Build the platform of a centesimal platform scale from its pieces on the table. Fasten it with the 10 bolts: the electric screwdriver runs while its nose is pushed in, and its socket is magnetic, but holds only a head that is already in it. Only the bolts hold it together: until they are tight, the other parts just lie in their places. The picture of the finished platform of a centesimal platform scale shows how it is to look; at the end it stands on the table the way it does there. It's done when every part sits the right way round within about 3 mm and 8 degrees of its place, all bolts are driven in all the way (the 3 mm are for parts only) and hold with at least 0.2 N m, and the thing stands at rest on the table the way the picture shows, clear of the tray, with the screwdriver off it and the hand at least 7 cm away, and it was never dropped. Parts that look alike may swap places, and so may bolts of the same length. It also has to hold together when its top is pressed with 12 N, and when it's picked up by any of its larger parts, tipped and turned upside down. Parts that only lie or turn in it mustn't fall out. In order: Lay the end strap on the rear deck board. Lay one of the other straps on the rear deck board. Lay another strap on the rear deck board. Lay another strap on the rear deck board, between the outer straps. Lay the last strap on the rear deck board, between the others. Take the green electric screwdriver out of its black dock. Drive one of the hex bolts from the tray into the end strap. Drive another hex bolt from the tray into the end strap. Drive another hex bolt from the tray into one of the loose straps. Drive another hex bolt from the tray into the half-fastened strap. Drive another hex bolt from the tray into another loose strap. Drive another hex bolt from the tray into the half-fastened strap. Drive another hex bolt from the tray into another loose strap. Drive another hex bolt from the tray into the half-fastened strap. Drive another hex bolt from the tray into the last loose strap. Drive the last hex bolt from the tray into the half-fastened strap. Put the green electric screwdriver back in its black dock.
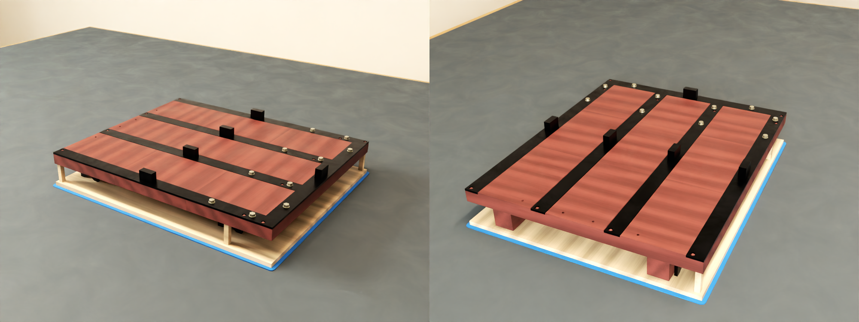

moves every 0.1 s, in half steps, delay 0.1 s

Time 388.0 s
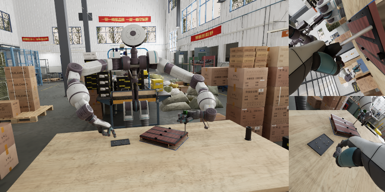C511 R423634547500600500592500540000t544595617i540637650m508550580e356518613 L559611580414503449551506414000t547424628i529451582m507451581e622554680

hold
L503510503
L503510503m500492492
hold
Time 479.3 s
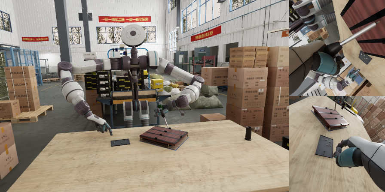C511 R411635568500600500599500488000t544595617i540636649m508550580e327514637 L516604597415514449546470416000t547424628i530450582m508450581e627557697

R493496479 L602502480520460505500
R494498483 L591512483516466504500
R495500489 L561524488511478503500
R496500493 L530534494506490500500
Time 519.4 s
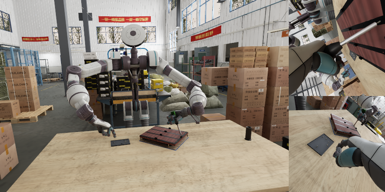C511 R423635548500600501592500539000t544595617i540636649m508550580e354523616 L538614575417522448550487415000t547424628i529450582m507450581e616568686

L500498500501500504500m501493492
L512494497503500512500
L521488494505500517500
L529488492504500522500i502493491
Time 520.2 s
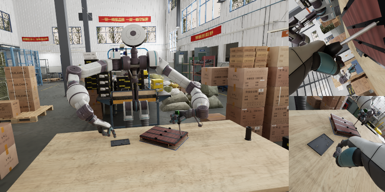C511 R423635547500600501592500539000t544595617i540636649m508550580e354523615 L544610574415508448552500415000t547424628i530450582m508450581e613571685

L528492497503500518500
L516496498503500510500
Li501493491
L500498500500500500500
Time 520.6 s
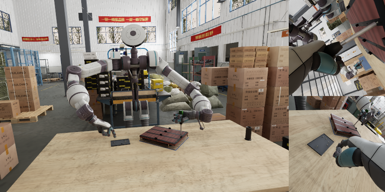C511 R423635547500600501592500539000t544595617i540636649m508550580e354523615 L550608573414498449551508414000t548424628i530450582m508450581e610573683

hold
hold
L500502500i501492491
L500506500
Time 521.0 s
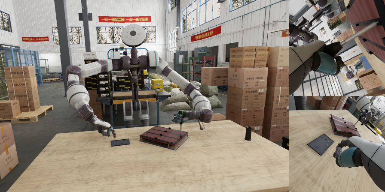C511 R423634547500600501592500539000t544595617i540636649m508550580e354523615 L550608573414497449551508414000t548424628i530450582m508450581e610574683

L500510500i500493491
L500512500
L500512500
Li501492491
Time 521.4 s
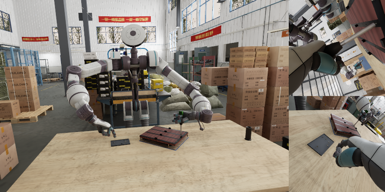C511 R423635548500600501592500539000t544595617i540636649m508550580e354523616 L549609573414498449551508414000t547424628i529450582m508450581e610574682

hold
L502508501
hold
L502508501i501493491
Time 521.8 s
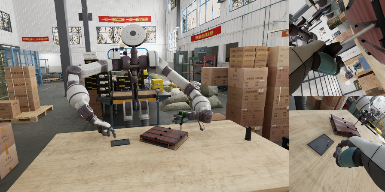C511 R423635548500600501592500539000t544595617i540636649m508550580e354523615 L549610573414499448551508415000t547424628i529450582m508450581e610574682

L501508502
L502510501
hold
hold
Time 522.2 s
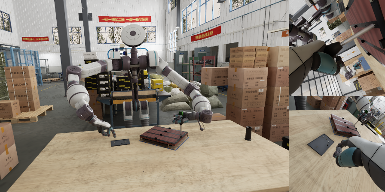C511 R423635548500600501592500539000t544595617i540636649m508550580e354523615 L549610573414499449551508415000t547424628i529450582m508450581e610574682

hold
Li502493491
L502510501
hold
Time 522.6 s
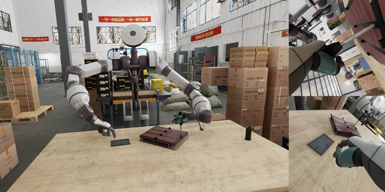C511 R423635548500600501592500539000t544595617i540636649m508550580e354523615 L549610573414500449551508415000t547424628i530450582m508450581e610574682

hold
hold
hold
hold
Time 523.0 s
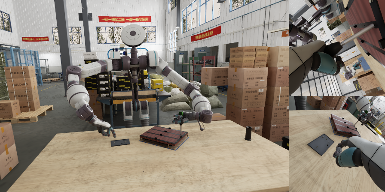C511 R423635548500600501592500539000t544595617i540636649m508550580e354523615 L549610573414500449551508414000t547424628i530450582m508450581e610574682

Li501493491
L502510501
hold
hold
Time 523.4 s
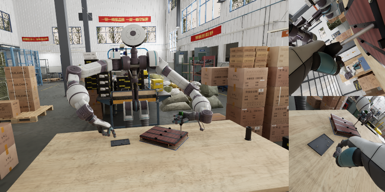C511 R423634548500600501592500539000t544595617i540636649m508550580e354523615 L549610573414500449551508415000t547424628i530450582m508450581e609574682

hold
L502510501
hold
hold
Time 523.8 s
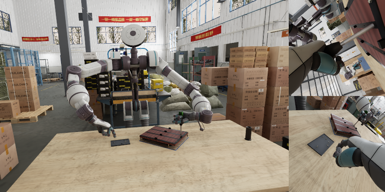C511 R423634548500600501592500539000t544595617i540636649m508550580e354523616 L549611573414500449551508415000t547424628i530450582m508450581e609574682

L502510501
Lm500492493
L502512501
hold
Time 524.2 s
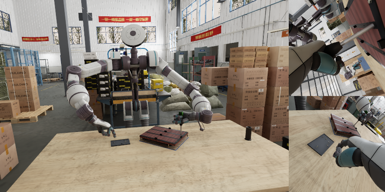C511 R423634548500600501592500539000t544595617i540636649m508550580e354523616 L549611573414500448552508415000t547424628i530450581m508450580e609574682

L501510504
hold
L502510501
hold
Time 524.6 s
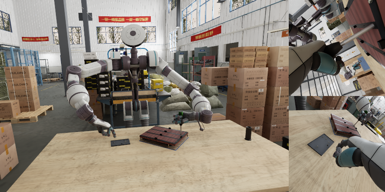C511 R423635548500600501592500539000t544595617i540636649m508550580e354523616 L549611573414500448551508415000t547424628i530450582m507450581e609574682

Lm500493492
Le471540508
hold
hold
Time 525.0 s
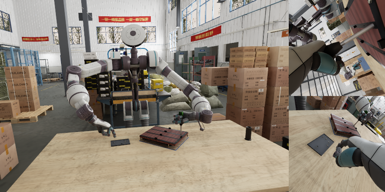C511 R423634548500600501592500539000t544595617i540636649m508550580e354523616 L549611573414500449551508415000t547424628i530450582m507450581e608576683

hold
hold
hold
hold
hold
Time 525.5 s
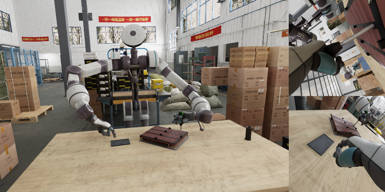C511 R423634548500600501592500539000t544595617i540636649m508550580e354523615 L549611573414500448551508415000t547424628i530450582m507450581e606578683

hold
Lm501493492
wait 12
Lm500493492
hold
hold
hold
hold
hold
hold
hold
hold
hold
hold
hold
Li500493490
hold
hold
hold
hold
Li501494490
hold
hold
Li502493490
hold
hold
hold
hold
hold
Li501493491
hold
hold
hold
hold
Lm500492493
hold
hold
hold
hold
hold
hold
hold
hold
Lm501493492
hold
hold
hold
hold
hold
hold
L502508501m500493492
R500500500 L500490500499500502500
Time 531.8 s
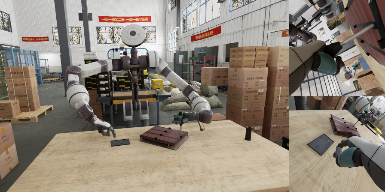C511 R423634548500600501592500539000t544595617i540636649m508550580e354523615 L549611573414500448551508415000t547424628i530450582m508450581e606578683

R499500504500502500500 L495470497500500500500
R499500521500514500500 L473458493504500493500
R498502540500526500500 L446454485509502487500
R497506559500536500500 L414466481512502482500
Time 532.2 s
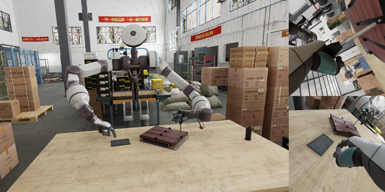C511 R423634549499600501594500535000t544595617i540636649m508550580e351522617 L547606572414502448552508415000t547424628i530450582m508450581e609577684

R499514568499540498500 L391486479515502479500
R501518568499542498500 L380498477515500479500
R504520561499540498500 L380504477513500480500i501492490
R506524556499536498500 L379508480513500480500i501493491
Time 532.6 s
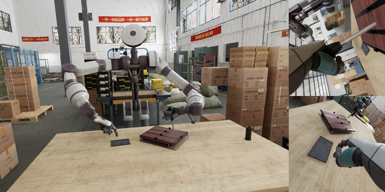C511 R423636562499600500600501508000t544595617i540636649m508550580e339518626 L526602567415518450552509415000t547424628i530450582m508450581e606575678

R506528554499532498500 L377512480514502482500
R507526550499530498500 L377518480512500482500
R505526544499528498500 L380522482511500480500
R508526539500524500500 L380524482511500480500
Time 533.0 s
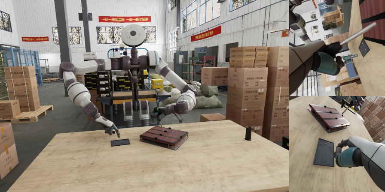C511 R425641573500600500599500483000t544595617i540636649m508550580e334515631 L501605563418532453552510415000t547424628i530450582m508450581e598576667

R509526535500520500500 L379524480514500482500
R510520529500516500500 L381528479514500482500
R506516523500514500500 L383530479511500480500
R504508515500510500500 L383532481511500480500
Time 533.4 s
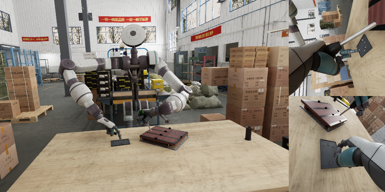C511 R426646580500600500595500468000t544595617i540636649m508550580e336509627 L475611559422545457553511416000t547424628i530450582m508450581e585576654

R501506510 L382534483511500480500
L381536486511500480500
L379536486511500480500
L383542487513500480500
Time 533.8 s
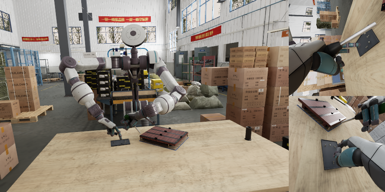C511 R427648582500600500593500463000t544595617i540636649m508550580e340505624 L450618555428558461553510416000t547424628i530450582m508450581e566574641

L387550488513500480500
L391558487513500478500
L395562486513500478500m499493492
R500500500500502500500 L410566488511500479500i500493491e362470470
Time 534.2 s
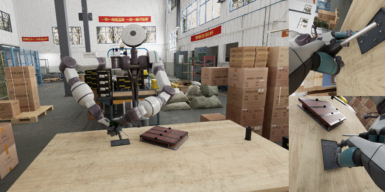C511 R427648582500600500593500463000t544595617i540636649m508550580e340505624 L426630552436570468554511416000t547424628i530450582m508450581e541571631

L427572490511500479500e365460475
L457564493508498483500i501492490e392464483
L482552496505498488500
L501536498m500493492
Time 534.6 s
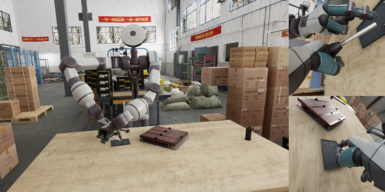C511 R427648582500600500593500463000t544595617i540636649m508550580e341504623 L411644551445579474555511417000t547424628i529450582m507450581e512564625

L502524501i501493491
Lm501493492
hold
hold
